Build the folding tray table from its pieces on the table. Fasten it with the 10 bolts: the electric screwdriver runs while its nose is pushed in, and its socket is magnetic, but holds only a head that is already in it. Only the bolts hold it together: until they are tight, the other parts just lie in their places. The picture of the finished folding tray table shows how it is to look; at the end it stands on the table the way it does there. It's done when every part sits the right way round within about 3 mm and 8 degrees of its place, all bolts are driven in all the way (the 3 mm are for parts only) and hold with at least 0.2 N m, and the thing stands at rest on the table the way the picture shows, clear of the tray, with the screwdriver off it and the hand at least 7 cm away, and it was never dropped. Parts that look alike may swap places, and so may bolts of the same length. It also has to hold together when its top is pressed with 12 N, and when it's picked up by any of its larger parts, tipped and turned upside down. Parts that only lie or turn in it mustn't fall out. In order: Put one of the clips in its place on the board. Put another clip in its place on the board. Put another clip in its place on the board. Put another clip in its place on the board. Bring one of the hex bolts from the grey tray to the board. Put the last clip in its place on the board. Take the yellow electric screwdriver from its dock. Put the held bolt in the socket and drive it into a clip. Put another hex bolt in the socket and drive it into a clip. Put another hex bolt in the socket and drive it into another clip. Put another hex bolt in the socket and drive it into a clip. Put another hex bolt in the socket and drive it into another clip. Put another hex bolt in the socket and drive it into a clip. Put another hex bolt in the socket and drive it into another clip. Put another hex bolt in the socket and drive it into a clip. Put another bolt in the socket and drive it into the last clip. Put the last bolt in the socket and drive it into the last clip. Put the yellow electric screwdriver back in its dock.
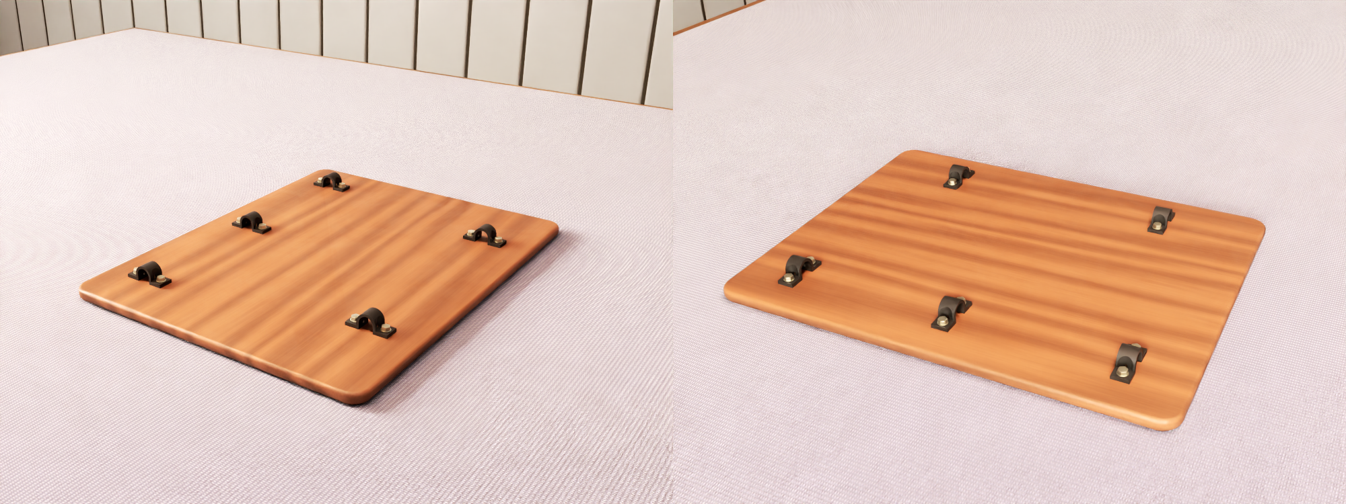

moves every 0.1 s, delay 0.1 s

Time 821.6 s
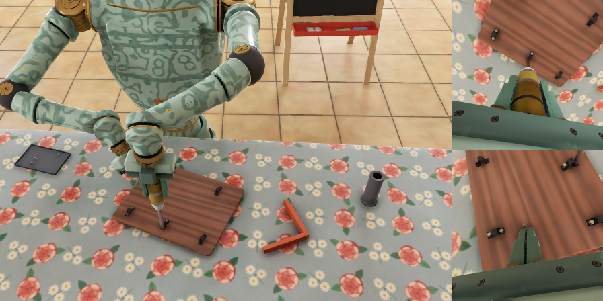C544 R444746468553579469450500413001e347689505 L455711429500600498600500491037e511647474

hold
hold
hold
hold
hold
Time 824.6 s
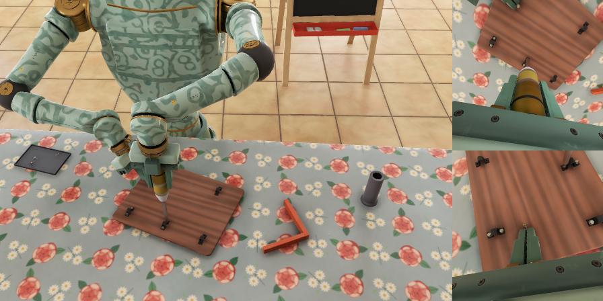C544 R444746468553579469450500413001e347689505 L457708434500600499600500491037e517644475

hold
hold
hold
hold
hold
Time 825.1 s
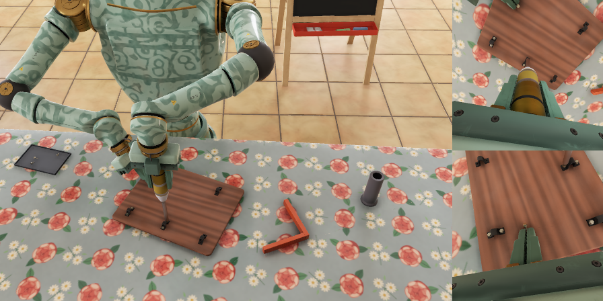C544 R444746468553579469450500413001e347689505 L457708434500600499600500491037e517644475

hold
hold
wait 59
L500499500
L500500500
L500501501
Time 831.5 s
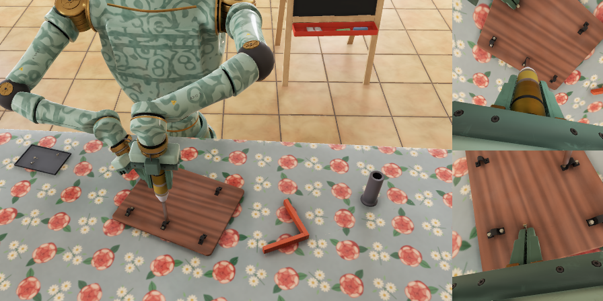C544 R444746468553579469450500413001e347689505 L457708434500600499600500491037e516644475

hold
L500500501
L500500501
L500501501
L500502501
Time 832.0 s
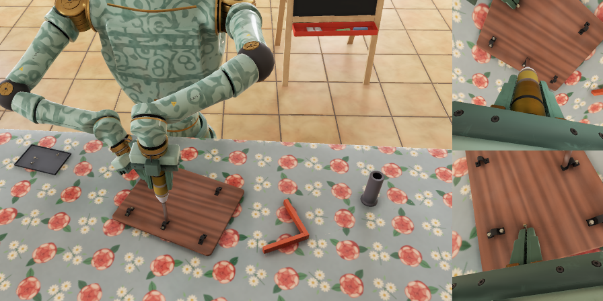C544 R444746468553579469450500413001e347689505 L457709434500600499600500491037e517644475

L500504500
L500505500
L500503500
L500503501
L500503501
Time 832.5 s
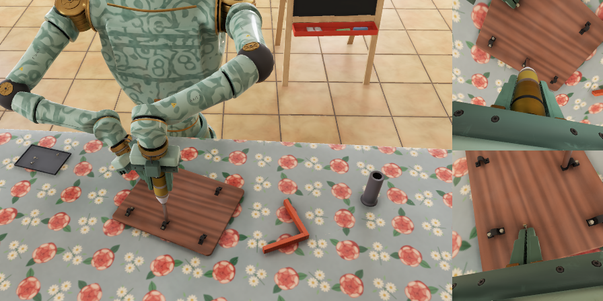C544 R444746468553579469450500413001e347689505 L457710434500600499600500491037e516645475

hold
L500503500
hold
hold
hold
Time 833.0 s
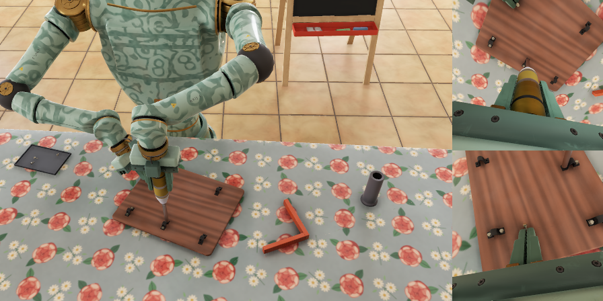C544 R444746468553579469450500413001e347689505 L457711434500600499600500491037e516645475

hold
hold
L500503501
hold
hold
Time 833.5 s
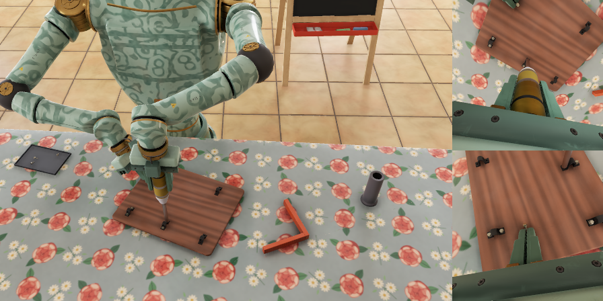C544 R444746468553579469450500413001e347689505 L457711434500600499600500491037e516645475

hold
hold
L500503500
hold
hold
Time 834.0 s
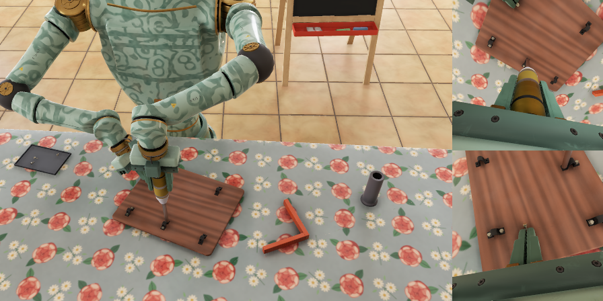C544 R444746468553579469450500413001e347689505 L457711434500600499600500491037e516645475

hold
hold
hold
hold
hold
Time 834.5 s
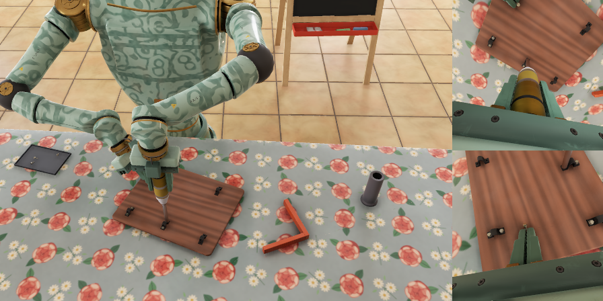C544 R444746468553579469450500413001e347689505 L457711434500600499600500492037e516645475

hold
hold
hold
hold
hold
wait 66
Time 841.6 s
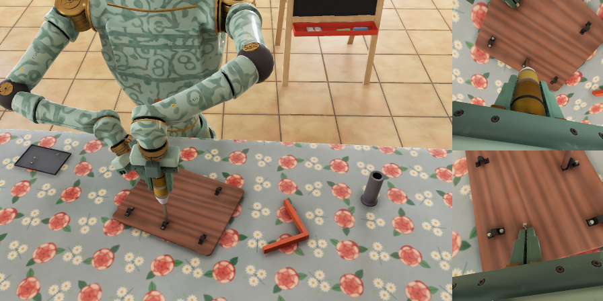C544 R444746468553579469450500413001e347689505 L457711434500600499600500491037e516645475

hold
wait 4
L500501500
L500499500
L500496501
L501492501
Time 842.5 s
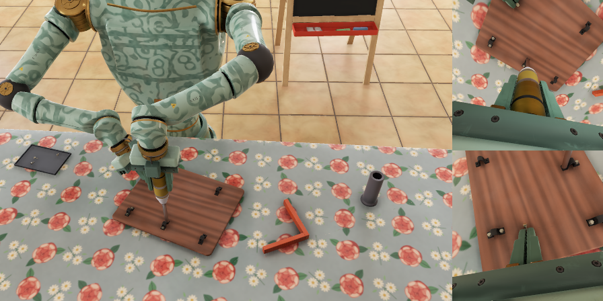C544 R444746468553579469450500413001e347689505 L457711434500600499600500491037e516645475

L502487502501500502500
L504483504503500504500
L508487509506500510500
L512492514509500516500
R500504500 L516497519512500520500
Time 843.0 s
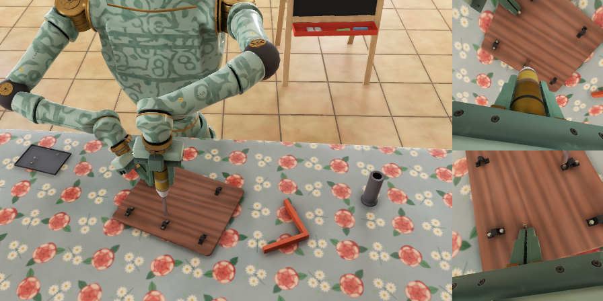C544 R444746468553579470450500413001e347689505 L459705436492600503599508491037e522644476

L517500521513500523500
L517504521513500524500
L516506520513500523500
L514508520512500520500
L511509519509500515500
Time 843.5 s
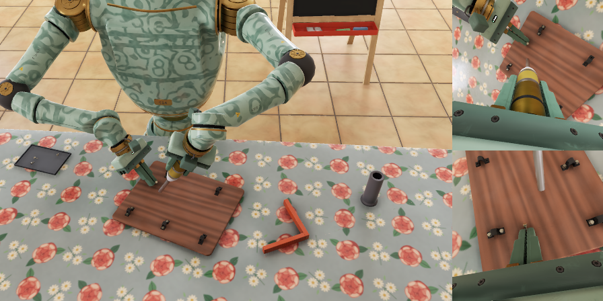C544 R444746468553579470450500413001e347689505 L467707446454585525588548497037e545656483

L505512516505500509500e514513510
L499513512503500504500
L495511508
L495508505
R499503500 L496504502
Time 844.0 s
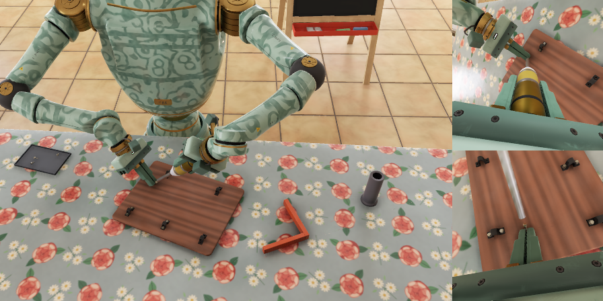C544 R444746468553579469450500413001e347689505 L469713454442575532580560503037e551663488

L498502501
hold
hold
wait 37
L500500501
L499501501
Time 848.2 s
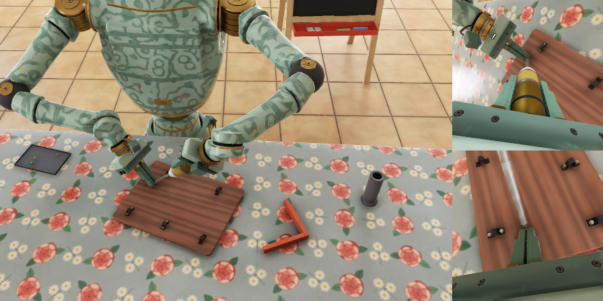C544 R444746468553579470450500413001e347689505 L468714454442575532580560503037e551664487

hold
L498500501
hold
L498500501500500501500
hold
L498501501
L498501502
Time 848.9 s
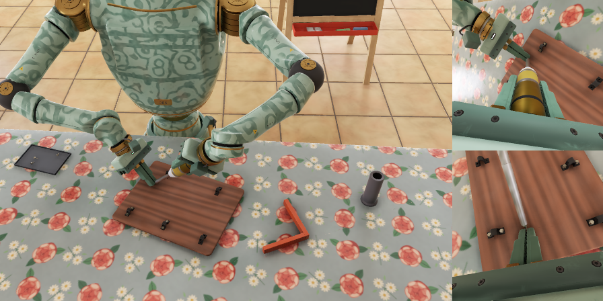C544 R444746468553579470450500413001e347689505 L468715454442575532580560503037e551664487

L497501502
L497501502
L497502502
L496503502
L496504502
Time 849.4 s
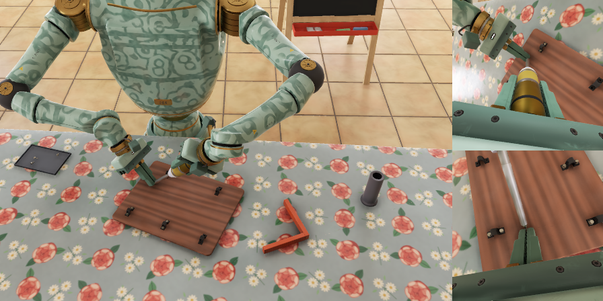C544 R444746468553579470450500413001e347689505 L468715455442575532580560503037e551665487

L496503502
L496503503
hold
hold
R501503500 L498502502
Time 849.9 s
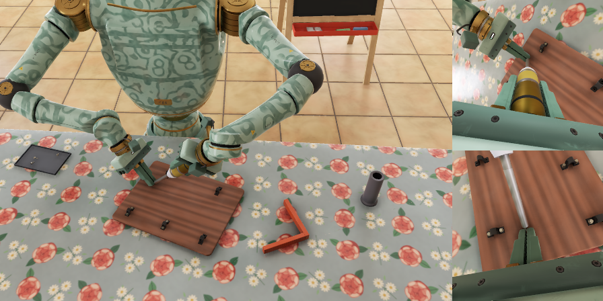C544 R444746468553579470450500413002e347689505 L467716455442575532580560503037e550665487

L498502502
L498502502
L497503502
L497503503
L497503503
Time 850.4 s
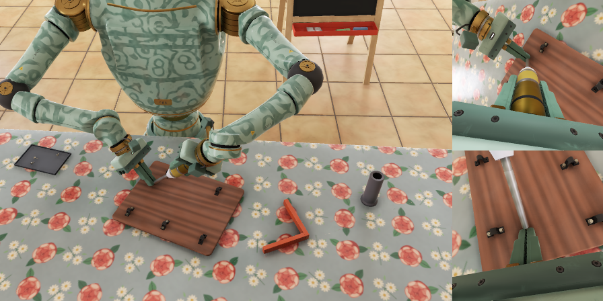C544 R444746468553579470450500413001e347689505 L466717455442575532579561503037e550665487

L498502502
L500500501
L500499501
L500499500
hold
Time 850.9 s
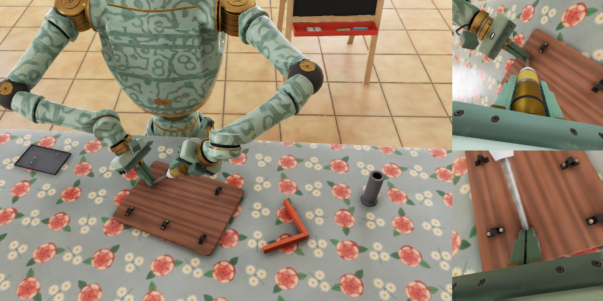C544 R444746468553579470450500413001e347689505 L466717455442575532579561503037e550665487

hold
hold
hold
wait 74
L500499501
hold
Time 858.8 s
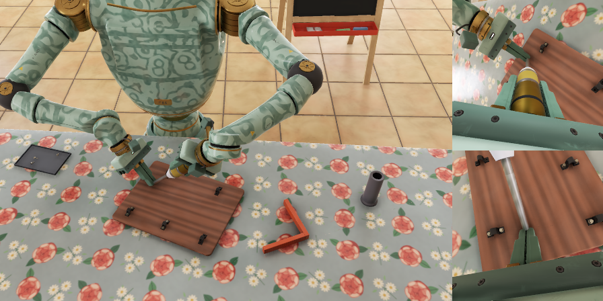C544 R444746468553579470450500413001e347689505 L466717455442575532579561503037e550665487

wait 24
R501502500
R500501500
R500500501
R500498501
R500498501500500500514
R500498500500500499508
R500499501500500500495
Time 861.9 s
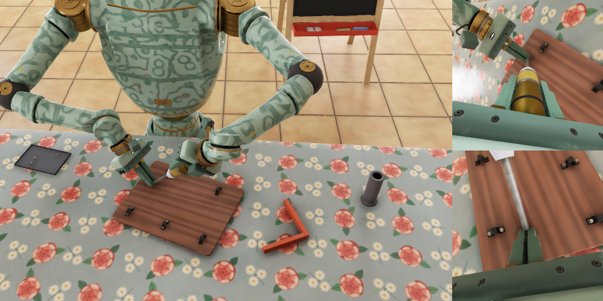C544 R444746468552580470450500413004e347689505 L466717455442574533579561503037e550665487

R499499501500500500500
R498497502 L501498500
R495493503 L502497499
R492488505500501500500 L504495498
R486483507503504500500 L507491499499500498500
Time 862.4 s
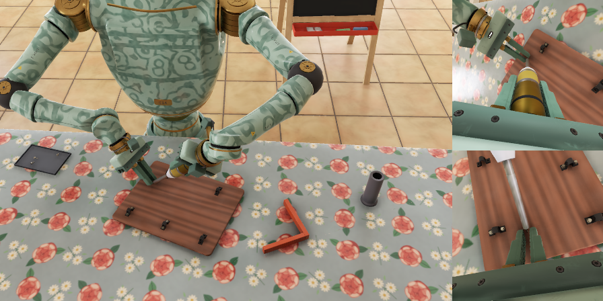C544 R443744469553579470450500413009e346688506 L467717455442574533579561503037e550665487

R479479510506508499500 L511487499497500496500
R470479511512516498500 L517483501494500491500
R462482513518525498500 L523481505492500485500
R456486513522532498500 L527480509489500480500
R454490514524536498503 L529481511488500477500
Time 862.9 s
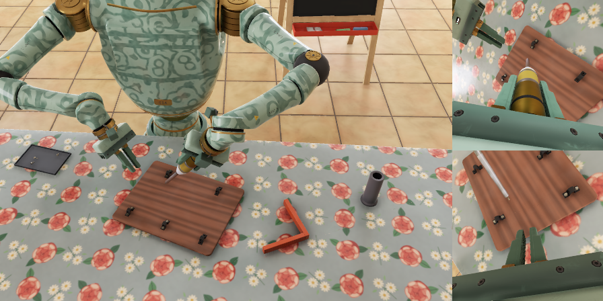C544 R430734474548583471432515429009e335680511 L474710455453584526587549498037e554658489

R453493514524538499503 L529482513487500477500
R452495514523538500497 L529484514487500477500
R452496515521539500500 L527489514489500480500
R452497515519540501500 L523496512492500485500
R452497515518541502500 L515504509496500491500
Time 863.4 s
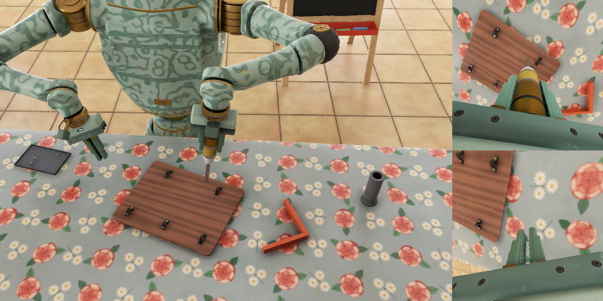C544 R405731481534592480406534498007e322671524 L490702461491600503599509492037e558643493

R452498515518541503500 L507509505499500495500
R451500515516541503500 L503509502
R451502514514542504500 L501505501
R451504514513543505500
R452505514512543506500
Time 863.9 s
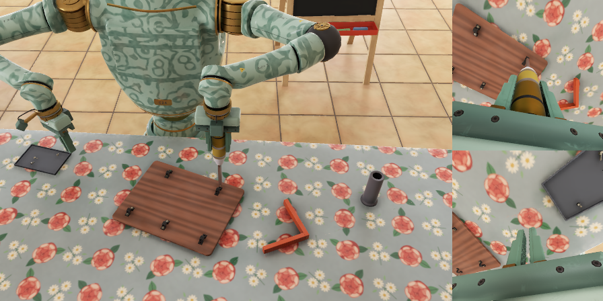C544 R380730489518598489433521572007e313664540 L494706464500600500600500491037e559643494

R452508514510542507500
R453512514509541507500 L499498500499500500500
R459517513506534506500
R465522511504525505500
R476524507502514503500
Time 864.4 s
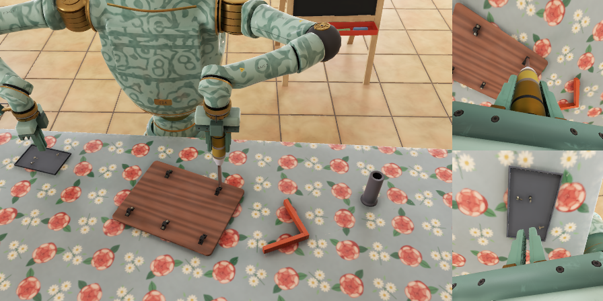C544 R357735496504600498494503600007e310661552 L494706464500600499600500491037e559643494

R488523504501506502500
R496517502
R499510501500500500500
R500504501
hold
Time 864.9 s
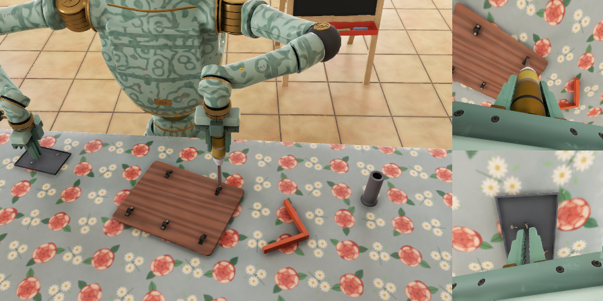C544 R349746498500600500512500599007e310662553 L494706463500600499600500491037e559643494

hold
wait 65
R500500501 L500499501
R500502501 L500501501
R500504501 L500502502
R500505501 L499502502
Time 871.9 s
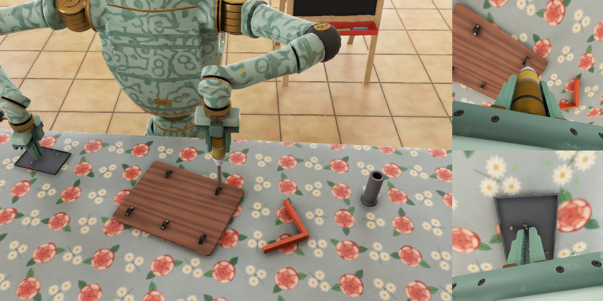C544 R349747499500600500512500599007e310663553 L494707464500600499600500491037e559643494

R499505501 L499501501
R499503501 L500500501
R500502501 L500500501
hold
hold
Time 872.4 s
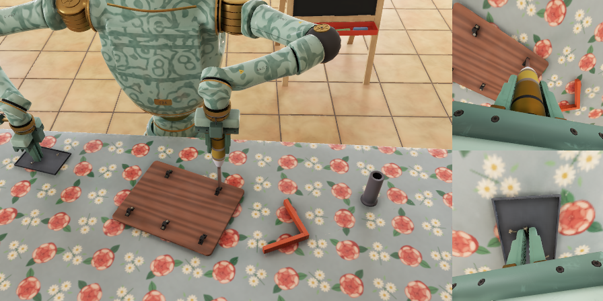C544 R348749499500600500512500599008e311663552 L494708464500600499600500491037e559644494

hold
L501499500
hold
L500499501
L500500501
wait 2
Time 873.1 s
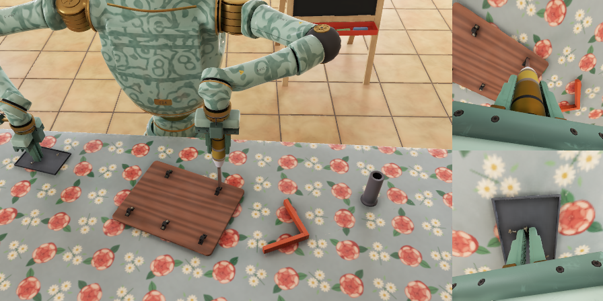C544 R349749499500600500512500599008e311663552 L494709464500600499600500491037e559644494

L500499501
hold
hold
hold
hold
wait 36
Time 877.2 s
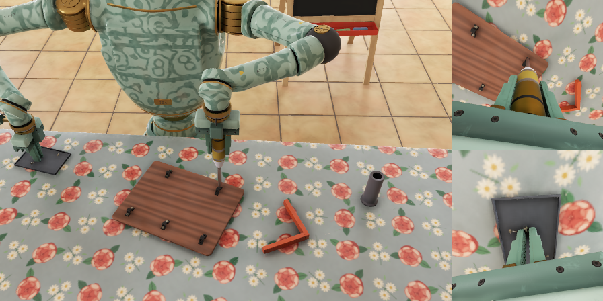C544 R349749499500600500512500599008e311663552 L494709464500600499600500491037e559645494

R500500500500500500492
hold
hold
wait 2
L500499500
L500500500
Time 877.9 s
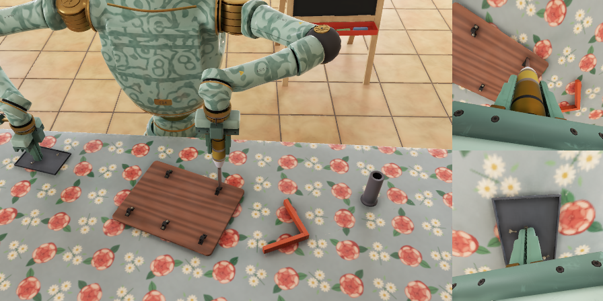C544 R349749499500600500512500599001e311663552 L494709464500600499600500491037e559645494

hold
L500500501
hold
hold
hold
hold
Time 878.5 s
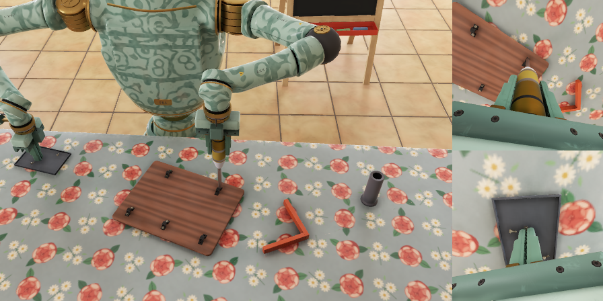C544 R349749499500600500512500599001e311663552 L494710464500600499600500491037e559645494

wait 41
R500498501 L500500500
R501495501
R503489500500501500500 L500502501
R507479501500505499500 L500503501
R515472502501512497500 L500503501
R527470504503523495500 L500503501
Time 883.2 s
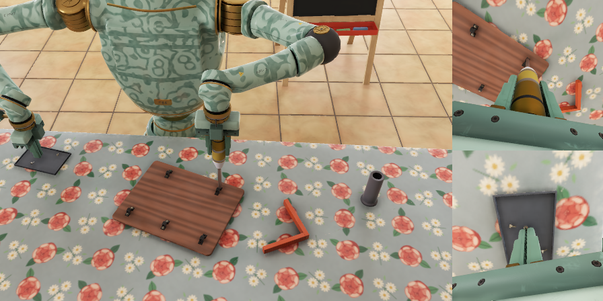C544 R350744499501600500515500599001e310662553 L494710464500600499600500491037e559645494

R539471504505533493500
R547476504507539492500 L500503500
R552481502508541492500e505500473
R555486498509542492500
R556489493511543492500
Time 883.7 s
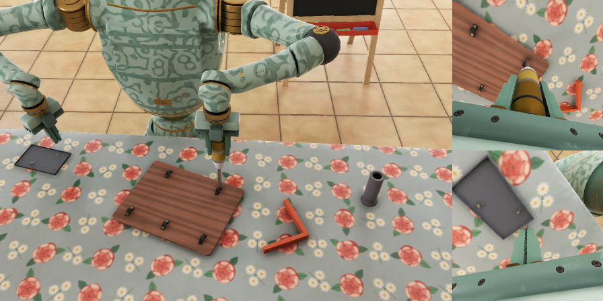C544 R371731501514599505567487573001e311661547 L494710464500600499600499491037e559645493

R555491490513543492500
R554493486514542492500
R553496482515541493500
R551498477517541494500
R550499474518541494500
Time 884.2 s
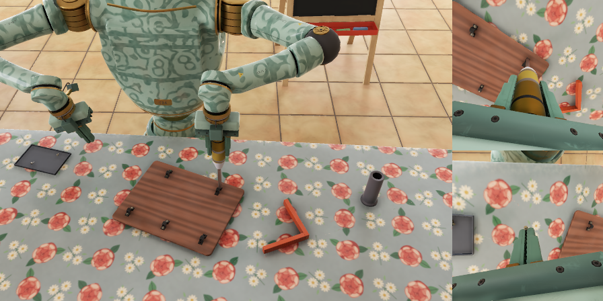C544 R399726494532594510595467500001e320664525 L494710464501600499600499491037e559645493

R548501471519540494500e527503465
R546503469520540495500 Le500498500
R545504467522539496500
R543506465523537496500
R542508464522534496500
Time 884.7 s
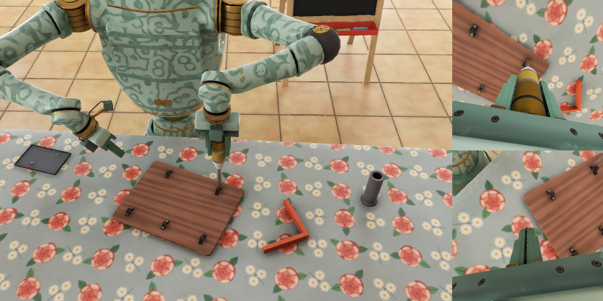C544 R424727479549586515564476427001e335666506 L494710464500600499600499491037e559645493

R541511464518528497500
R538515466512519498500 L500501501
R534520470506510499500
R527524476 L500500501
R518526485
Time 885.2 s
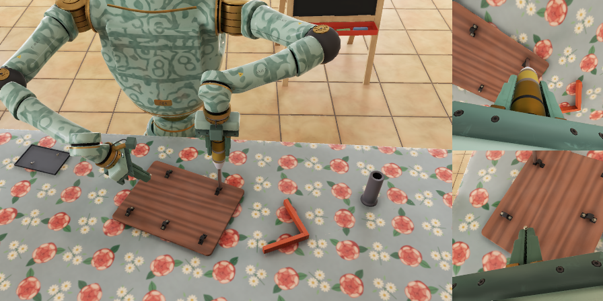C544 R443733462559579517528499404001e355673494 L494710464500600499600499491037e559644493

R510524492499501500500 L500500501
R504519497
R501514499
R499509500
R499505500
